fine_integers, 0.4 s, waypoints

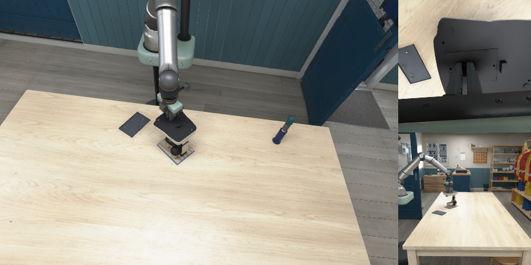R 584 154 978, -3 1 -100, 67 74 -2, 7. Base. Camera 1221 251 1788, -57 4 -82, -7 99 9
58387,15411,97844,-11147,-29008,87,658,0,0,0

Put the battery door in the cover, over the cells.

58456,15423,97625,-11221,-29258,-111,37,0,12,0
